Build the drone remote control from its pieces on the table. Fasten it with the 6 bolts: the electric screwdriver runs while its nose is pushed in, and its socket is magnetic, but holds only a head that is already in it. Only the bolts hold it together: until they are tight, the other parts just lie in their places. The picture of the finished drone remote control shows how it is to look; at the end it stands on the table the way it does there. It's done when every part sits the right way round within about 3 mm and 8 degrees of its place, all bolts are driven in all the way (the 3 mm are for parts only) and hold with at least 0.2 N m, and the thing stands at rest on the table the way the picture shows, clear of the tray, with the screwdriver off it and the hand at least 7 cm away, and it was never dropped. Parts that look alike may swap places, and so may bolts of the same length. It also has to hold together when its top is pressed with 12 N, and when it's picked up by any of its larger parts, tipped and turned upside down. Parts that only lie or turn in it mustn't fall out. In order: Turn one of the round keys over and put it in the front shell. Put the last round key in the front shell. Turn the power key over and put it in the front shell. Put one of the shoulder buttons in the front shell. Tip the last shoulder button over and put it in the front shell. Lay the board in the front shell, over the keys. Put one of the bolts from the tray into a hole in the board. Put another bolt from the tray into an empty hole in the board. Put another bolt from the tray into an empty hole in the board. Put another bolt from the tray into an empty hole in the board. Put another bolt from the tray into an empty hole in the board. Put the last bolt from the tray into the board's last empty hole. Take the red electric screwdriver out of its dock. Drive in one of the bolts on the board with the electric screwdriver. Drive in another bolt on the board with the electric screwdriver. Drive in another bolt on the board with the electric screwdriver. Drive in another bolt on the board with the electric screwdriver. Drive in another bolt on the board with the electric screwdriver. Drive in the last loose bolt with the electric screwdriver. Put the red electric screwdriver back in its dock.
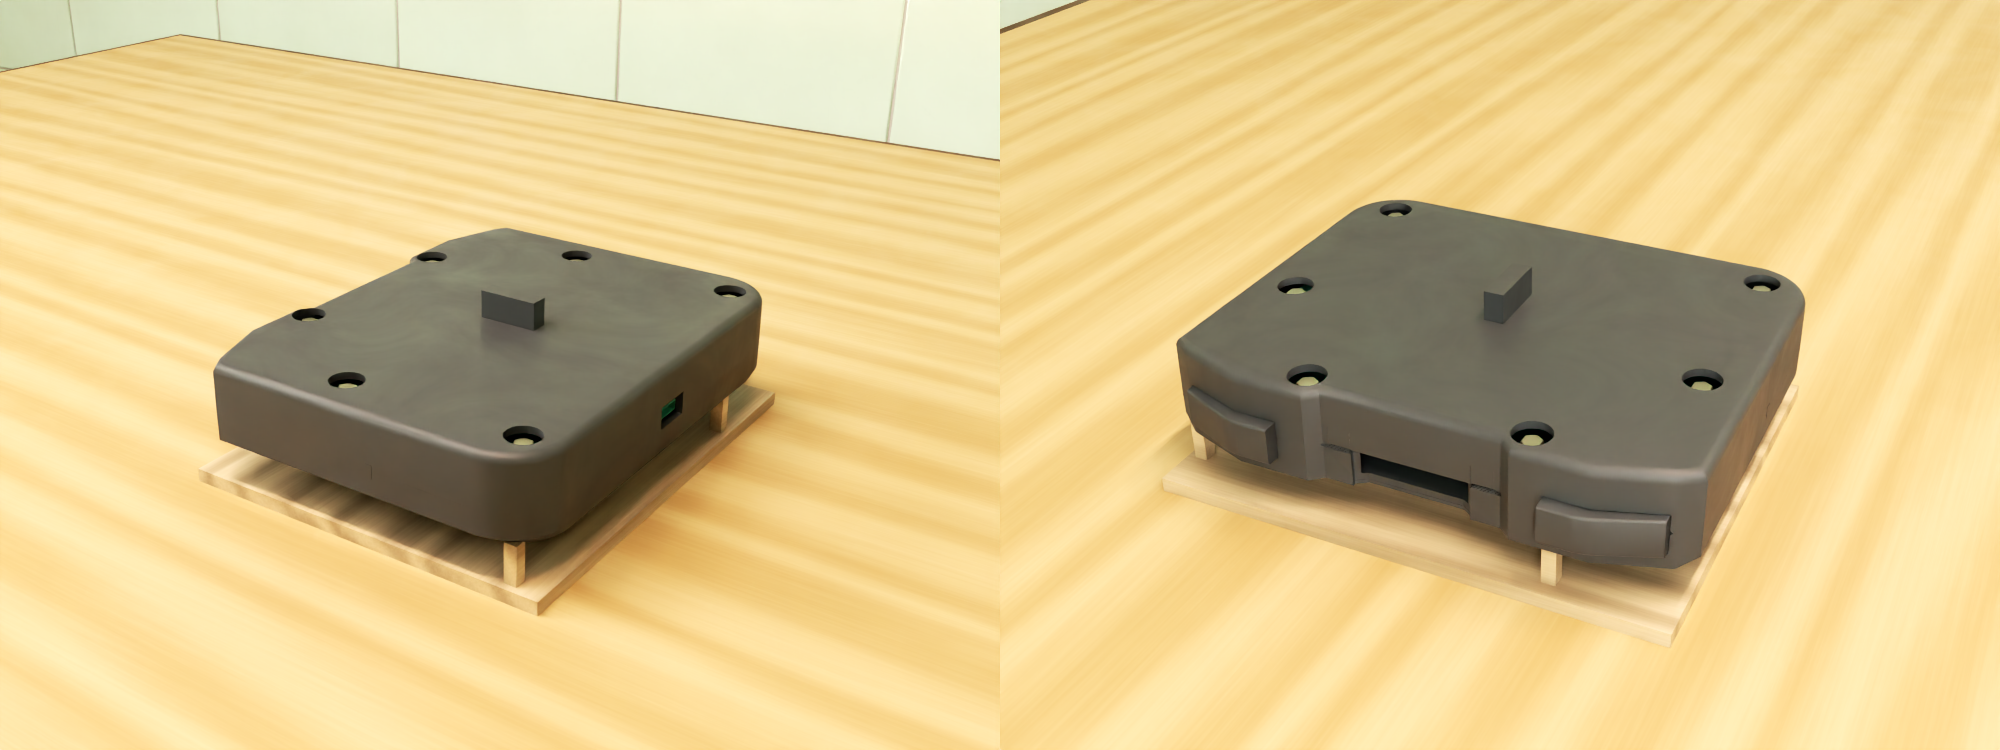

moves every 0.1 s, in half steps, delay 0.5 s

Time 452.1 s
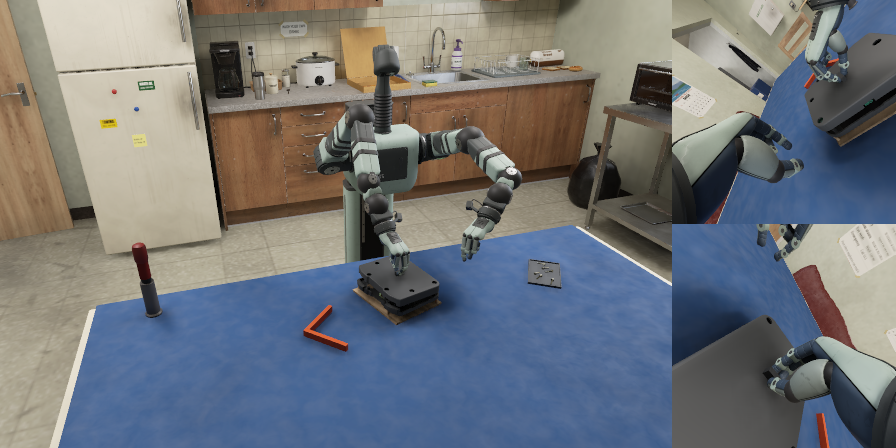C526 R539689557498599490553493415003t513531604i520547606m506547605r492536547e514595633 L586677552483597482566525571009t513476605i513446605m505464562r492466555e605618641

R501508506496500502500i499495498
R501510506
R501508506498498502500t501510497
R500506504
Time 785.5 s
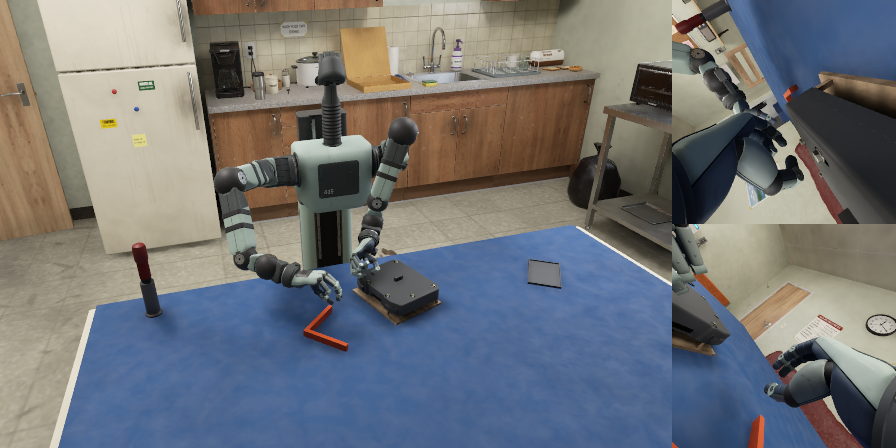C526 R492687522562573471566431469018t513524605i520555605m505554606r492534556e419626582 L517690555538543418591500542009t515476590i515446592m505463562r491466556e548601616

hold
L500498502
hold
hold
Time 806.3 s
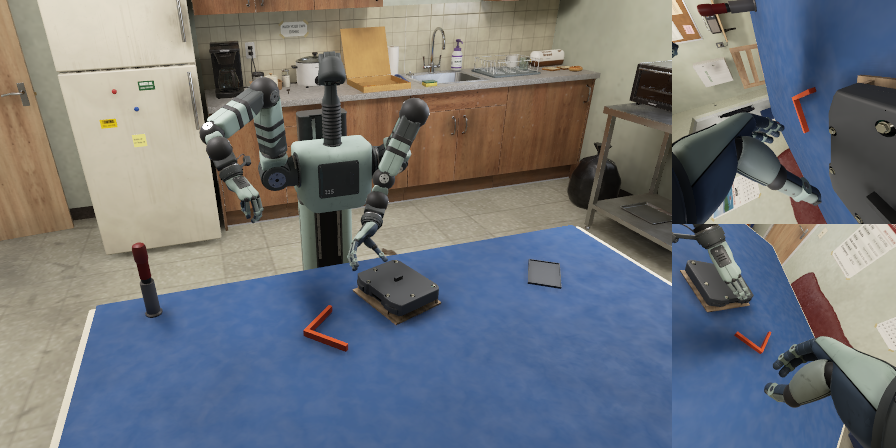C526 R436643559500600500570500429018t513524605i520555605m505554606r492534556e442573630 L517681555532564430591500542081t513510603i518411604m504410606r489411603e556591626

B493464500
B493457500
B492452499
B491447499
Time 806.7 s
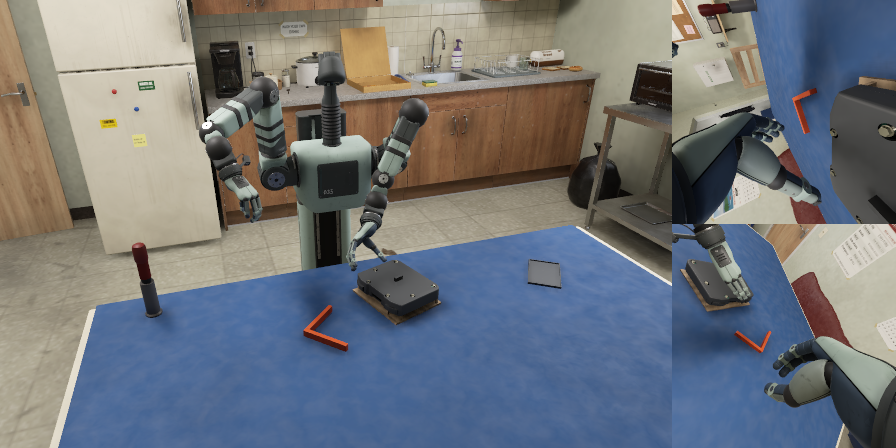C526 R435643559500600500570500429018t513524605i520555605m505554606r492534556e440573630 L516681555532564430591500542081t513510603i518411604m503410606r489410602e554591626

B490442500
B490438500
B490438500
B489436500
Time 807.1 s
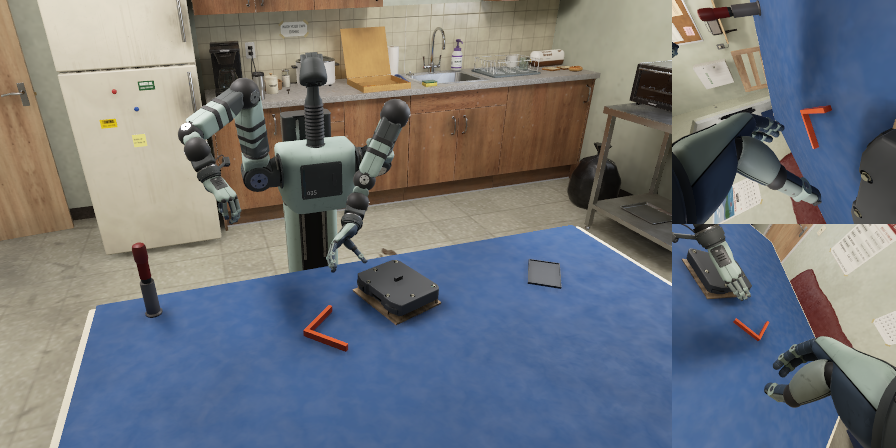C526 R419643557500600500570500429018t513524605i520555605m505554606r492534556e425573629 L500680553532564430591500542081t513510603i518411604m503410606r489410602e538591625

B489436500
B489437499
B490440499
B490442500
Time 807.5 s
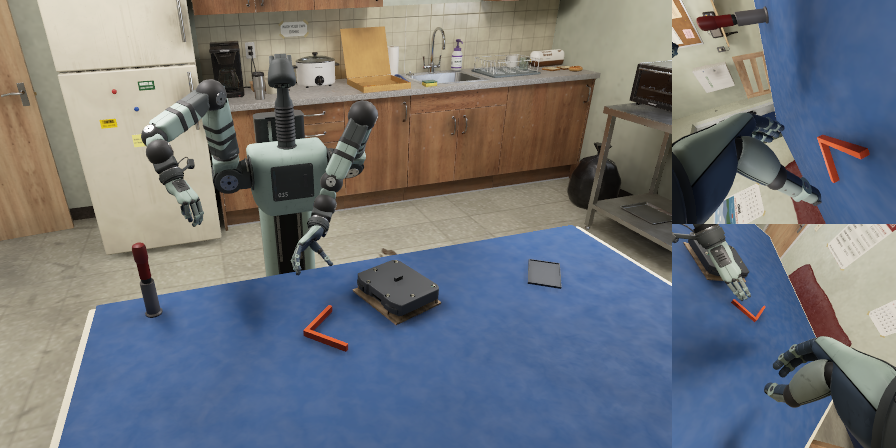C526 R393643555500600500570500429018t513524605i520555605m505554606r492534556e399573626 L474681551532564430591500542081t513510603i518411604m503410606r489410602e513591622

B491447500
B492452500
B493458500
B494465500
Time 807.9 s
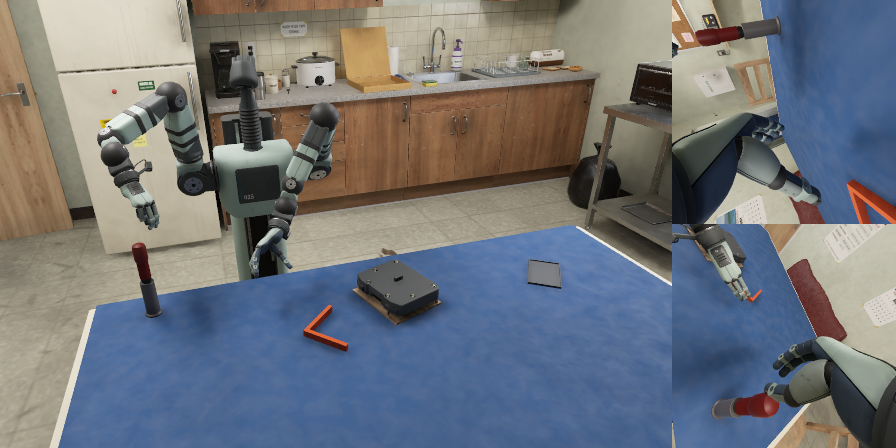C526 R364643553500600500570500429018t513524605i520555605m505554606r492534556e371573624 L445681548532564430591500542081t513510603i518411604m503410606r489410602e484591620

B495472500
B496480500
B498487500
hold
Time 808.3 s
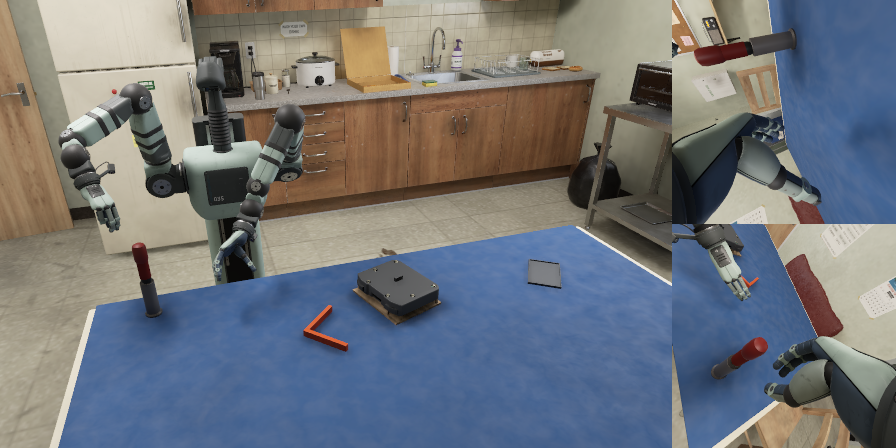C526 R340643551500600500570500429018t513524605i520555605m505554606r492534556e346573622 L420681546532564430591500542081t513510603i518411604m503410606r489410602e460591618

hold
hold
hold
hold
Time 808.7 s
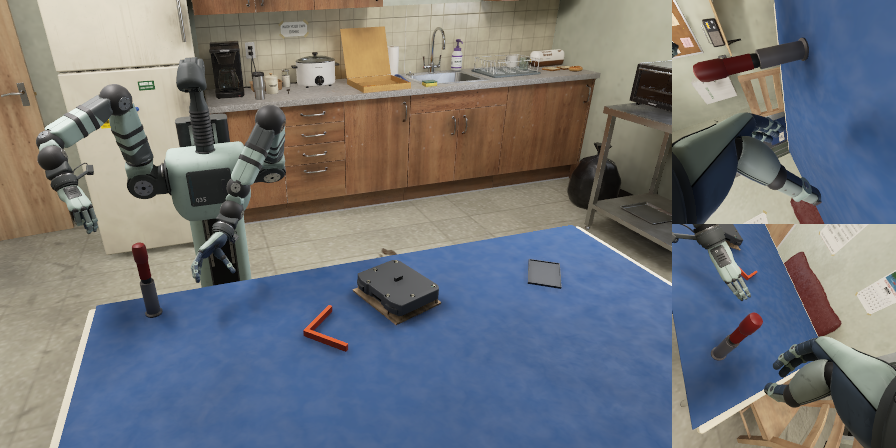C526 R327643550500600500570500429018t513524605i520555605m505554606r492534556e334573621 L408681545532564430591500542081t513510603i518411604m503410606r489410602e447591617

hold
hold
hold
hold
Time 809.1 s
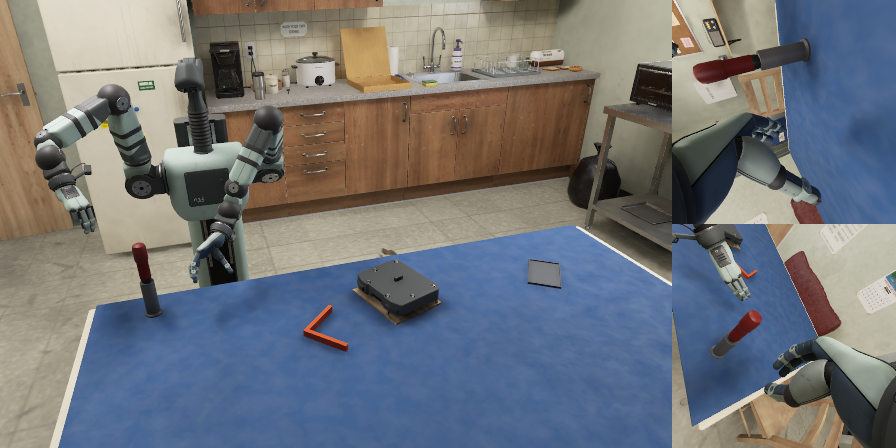C526 R326643549500600500570500429018t513524605i520555605m505554606r492534556e332573621 L407681545532564430591500542081t513510603i518411604m503410606r489410602e446591617

hold
hold
hold
hold
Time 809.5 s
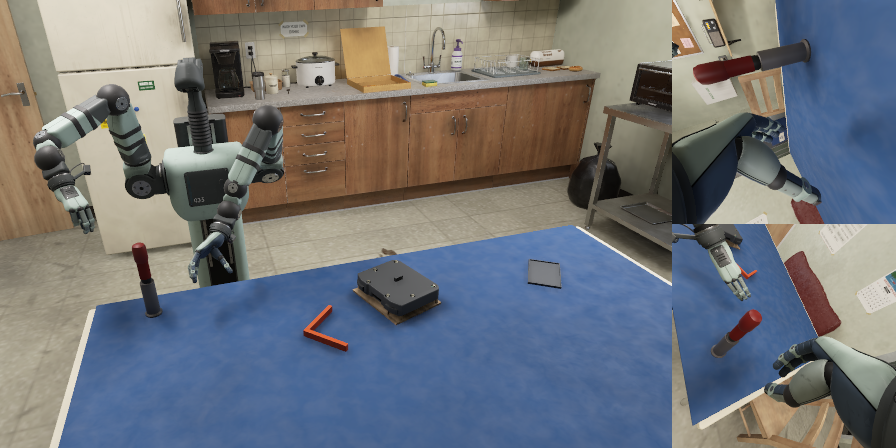C526 R325643549500600500570500429018t513524605i520555605m505554606r492534556e332573621 L406681545532564430591500542081t513510603i518411604m503410606r489410602e446591617

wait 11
L500498502504498502500t500493501i500507501m500503500r500503500
L496494502511494507500t500492501i500508501m500505500r500505500
L492488501517490510500r500505500
L490486501523486514500m500504500r500505500
L490484499527484517500m500504500r500504500
L490484499526484519500t500499500m500499500
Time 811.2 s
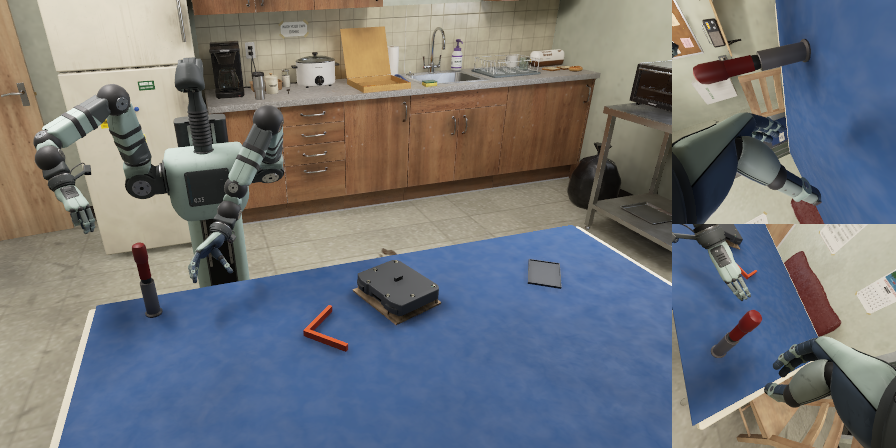C526 R326643549500600500570500429018t513524605i520555605m505554606r492534556e332573621 L407681545532564430591500542081t513510603i518411604m503410606r489410602e446591617

L488486499526484521500m500503500r500502500
L488486501526484521500
L490486501526484523500
L492486499524486522500
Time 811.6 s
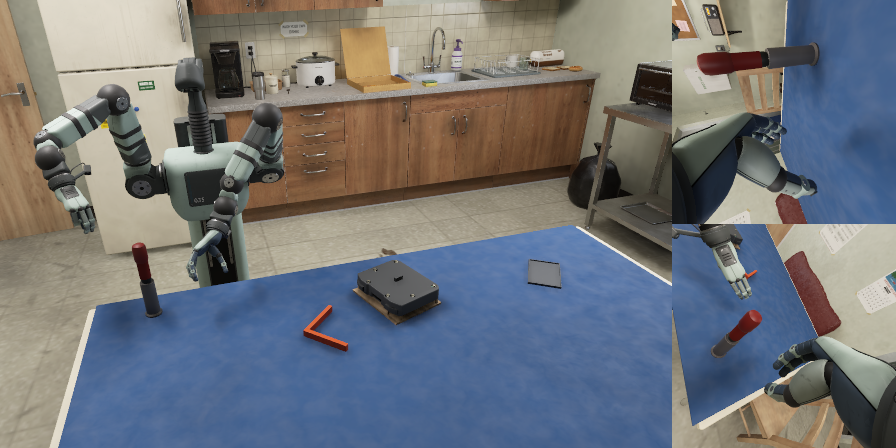C526 R326643549500600500570500429018t513524605i520555605m505554606r492534556e332573621 L405679545532574441587501548073t513503604i518419605m503415606r489416602e445589618

L492488499524486522500
L492488499522484524500
L492488501522484524500
L492486501522484524500
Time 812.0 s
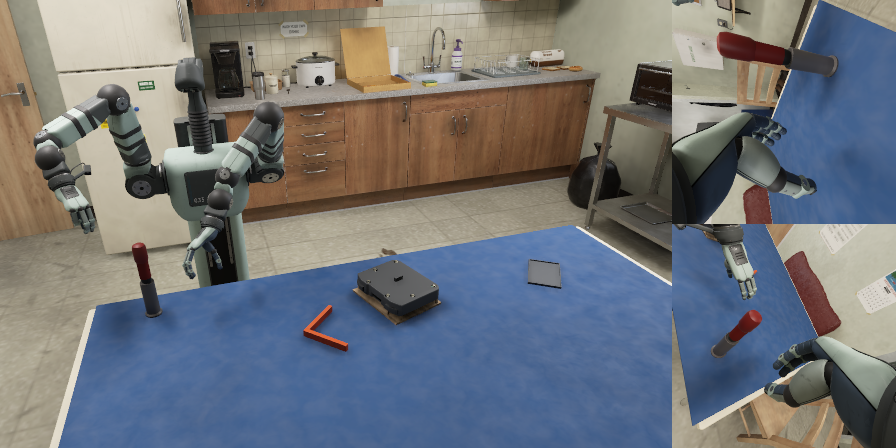C526 R326643549500600500570500429018t513524605i520555605m505554606r492534556e332573621 L402677545526589461580502559071t513502604i518419605m503418605r489419602e446589619

L492488501522484526500
L490488501519484528500
L492488499517486528500
L492490501517486528500
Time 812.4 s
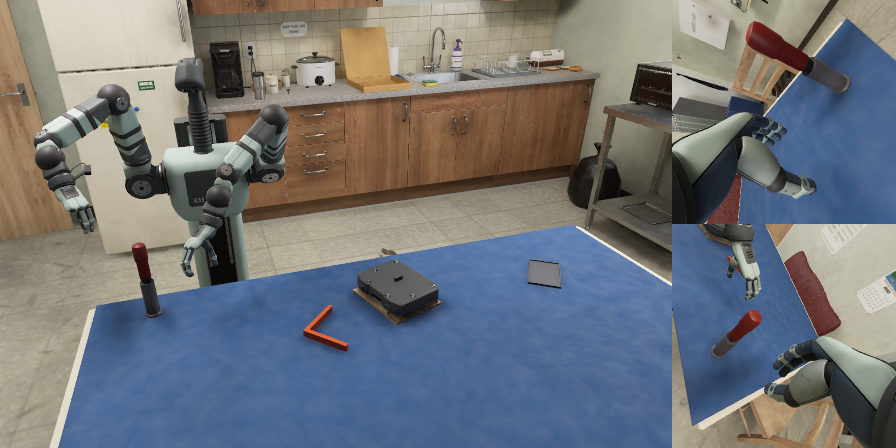C526 R326643549500600500570500429018t513524605i520555605m505554606r492534556e332573621 L400675546513597481572504569070t513502604i518419605m503419605r489419602e450591618

L492490501517484528500
L492490503515484528500
L492490503515484530500
L492490503513484531500
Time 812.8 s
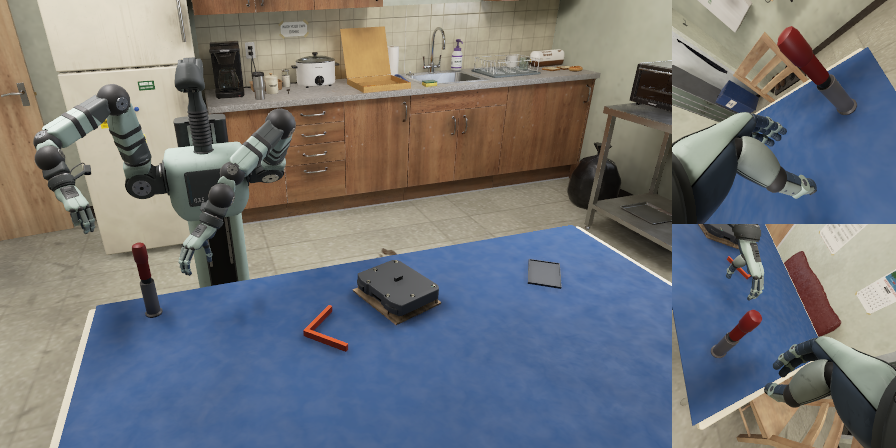C526 R326643549500600500570500429018t513524605i520555605m505554606r492534556e332573621 L397672546494600498562505578070t513502604i518419605m503419605r489419602e455594616

L492492501513484531500
L490492503513486531500
L490492503511486529500
L490492503509484531500
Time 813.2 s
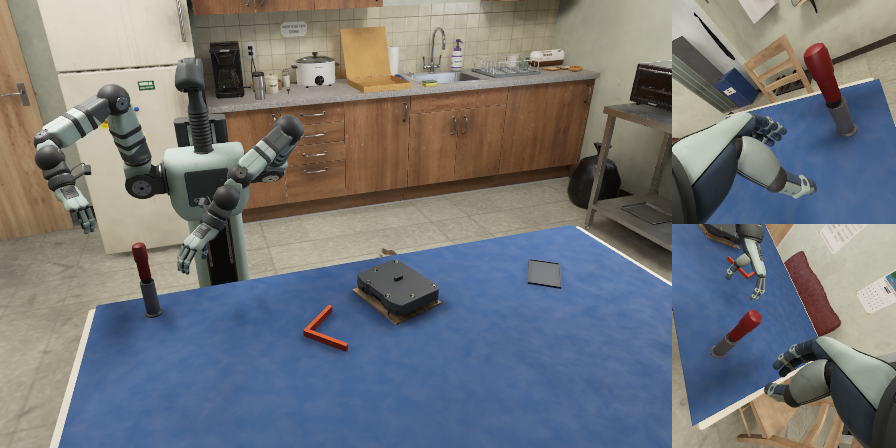C526 R326643549500600500570500429018t513524605i520555605m505554606r492534556e332573621 L394670546473596509551506586070t513502604i518419605m503419605r489419602e461599615

L490494503509484531500
L489492505509484533500e532542497
L489492505507484533500
L489494505507484533500
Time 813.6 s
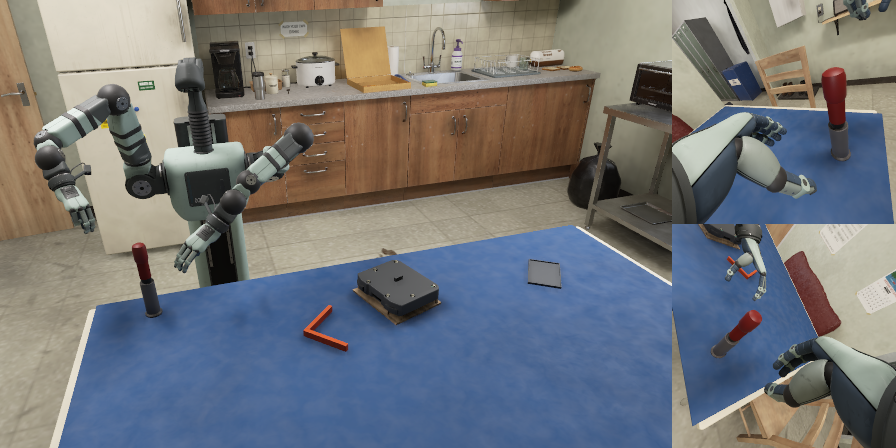C526 R326643549500600500570500429018t513524605i520555605m505554606r492534556e332573621 L391668546450586514539508592070t513502604i518419605m503419605r489419602e468605614

L489494505505484533500
L489494505503486532500
L487492505503486532500
L487494505503484532500
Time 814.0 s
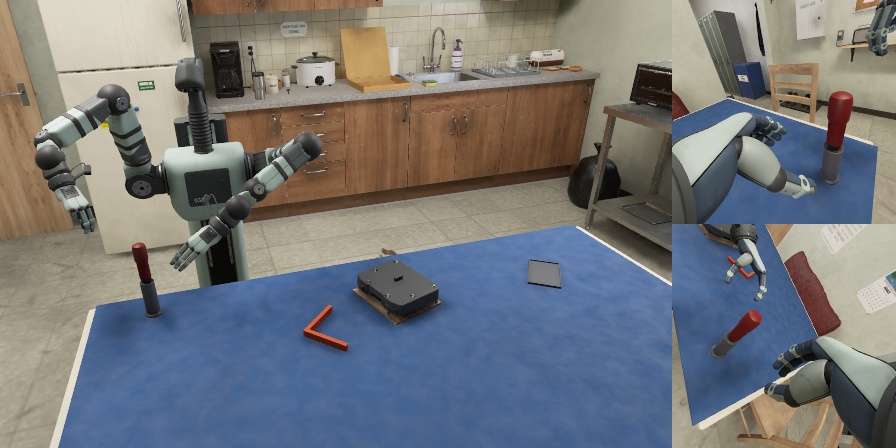C526 R326643549500600500570500429018t513524605i520555605m505554606r492534556e332573621 L388666547430570513526508596070t513502604i518419605m503419605r489419602e475612613

L485496507501484534500
L485496507499484534500
L485496505499484532500
L483496506499484534500
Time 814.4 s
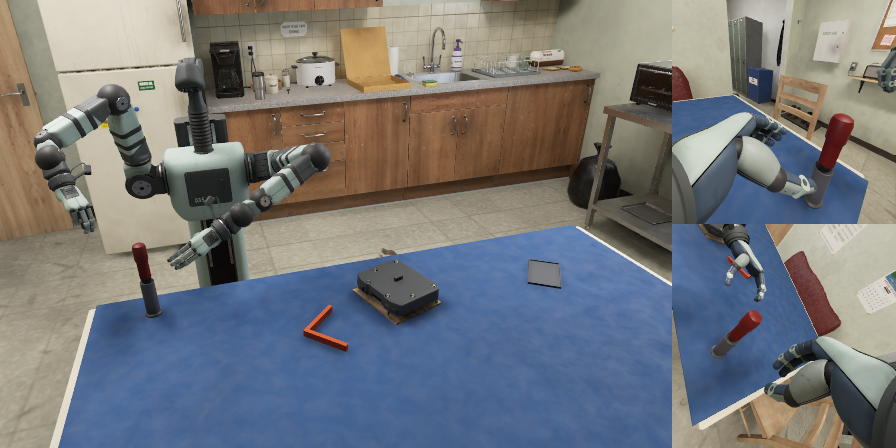C526 R326643549500600500570500429018t513524605i520555605m505554606r492534556e332573621 L385665547414551506512509599070t513502604i518419605m503419605r489419602e480621613

L481496506497484534500
L481496506495484534500
L477498508495486532500
L473504508495486530500
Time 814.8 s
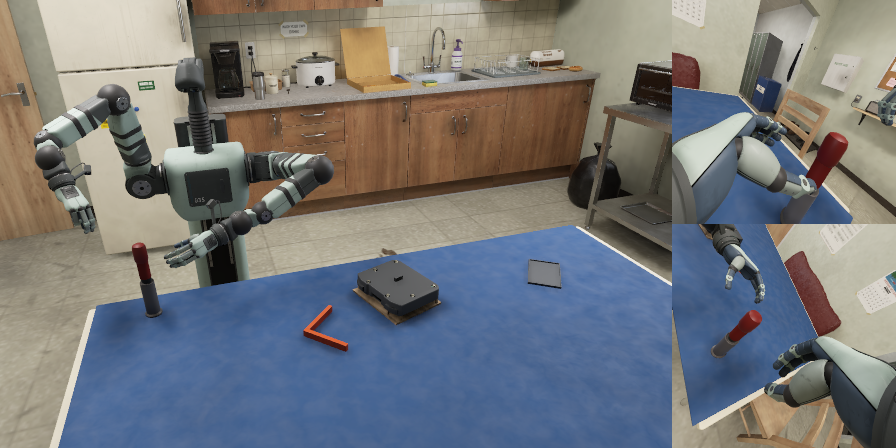C526 R326643549500600500570500429018t513524605i520555605m505554606r492534556e332573621 L381663547404527495498509600070t513502604i518419605m503419605r489419602e482631611

L473508508496488524500
L481514506497494514500
L490516503
hold
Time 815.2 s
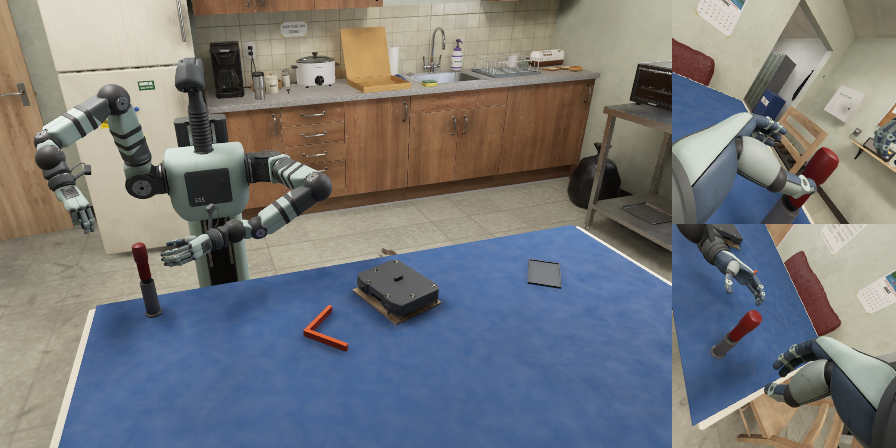C526 R326643549500600500570500429018t513524605i520555605m505554606r492534556e332573621 L377661548401502483483509598070t513502604i518419605m503419605r489419602e480644608

L500502502
Le500510502
hold
hold
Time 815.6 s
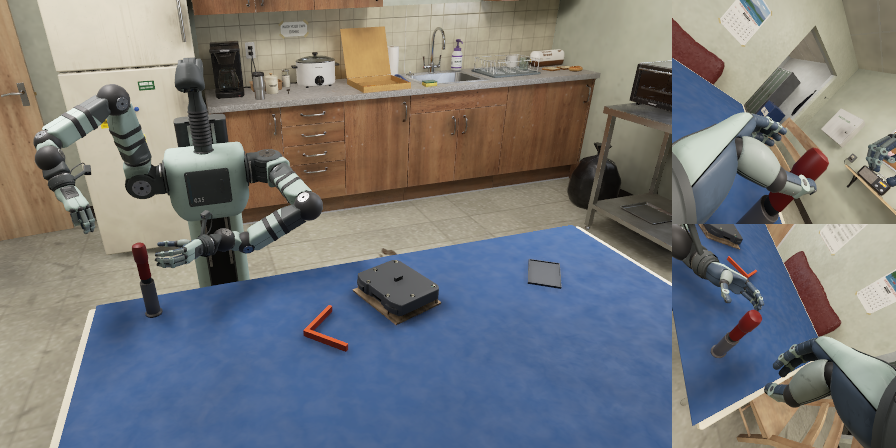C526 R326643549500600500570500429018t513524605i520555605m505554606r492534556e332573621 L372663548404485475474508596070t513502604i518419605m503419605r489419602e472657604

hold
hold
hold
hold
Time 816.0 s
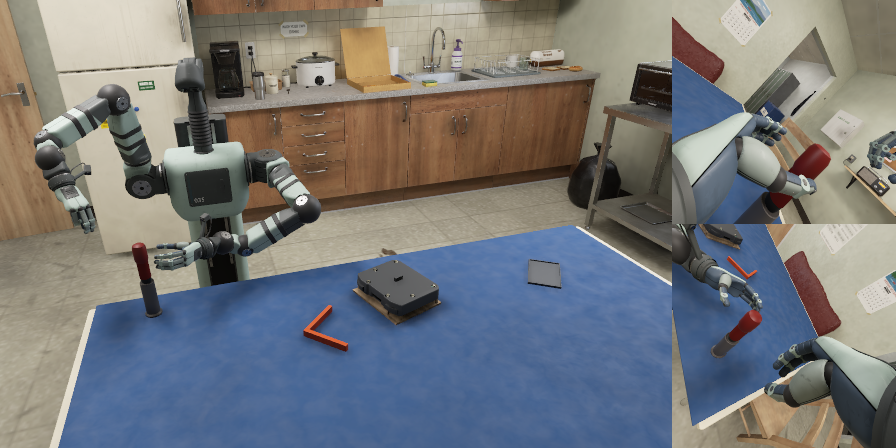C526 R326643549500600500570500429018t513524605i520555605m505554606r492534556e332573621 L371664548404485475474508596070t513502604i518419605m503419605r489419602e471659604

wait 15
L494496501
L482494498
L468494495500498500500
L461492492
L459492492
L461492492
L462494494
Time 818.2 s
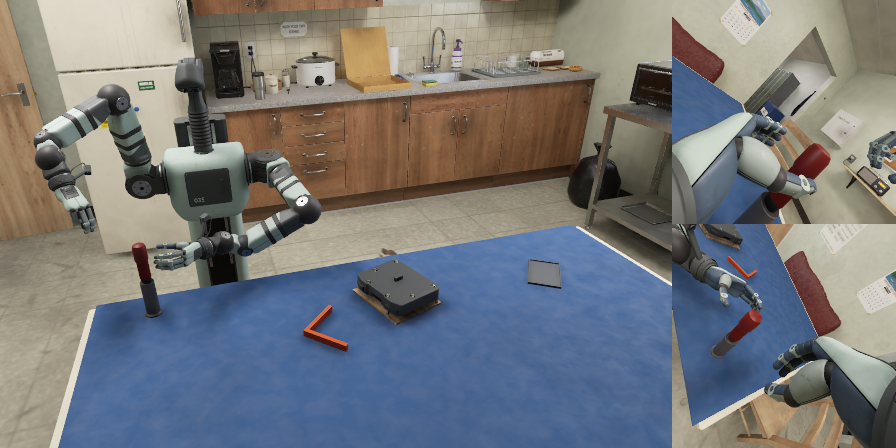C526 R326643549500600500570500429018t513524605i520555605m505554606r492534556e332573621 L371664548404485475474508596070t513502604i518419605m503419605r489419602e471659604

L465494493
L465494493
L465492493
L471492493
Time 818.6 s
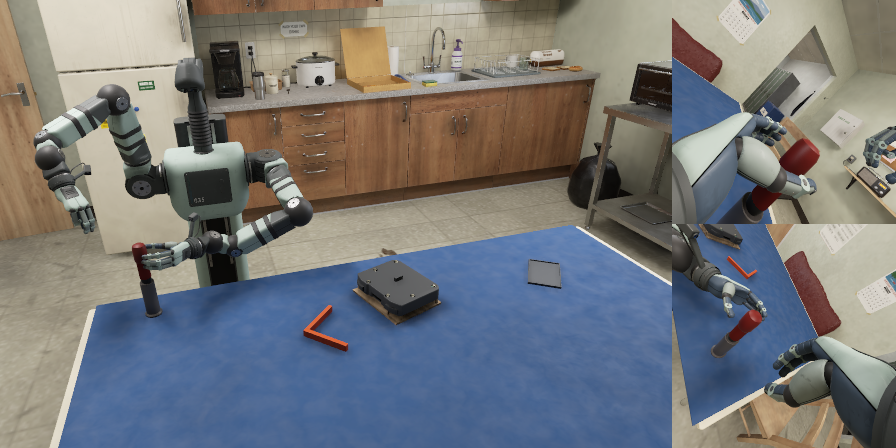C526 R326643549500600500570500429018t513524605i520555605m505554606r492534556e332573621 L363663546404485475473508596070t513502604i518419605m503419605r489419602e464660600

L478494496
L484494499
L486494499498500502500
L490496499
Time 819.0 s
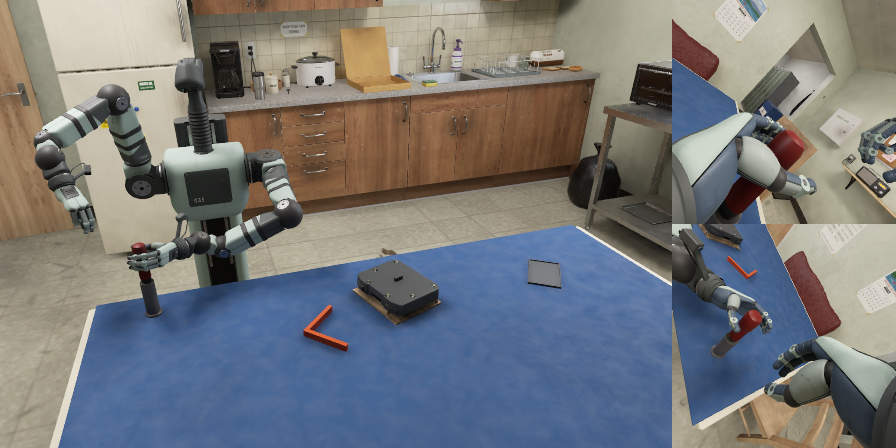C526 R326643549500600500570500429018t513524605i520555605m505554606r492534556e332573621 L354661544404485475473508596070t513502604i518419605m503419605r489419602e456660598

L496498502500500500500
hold
hold
hold
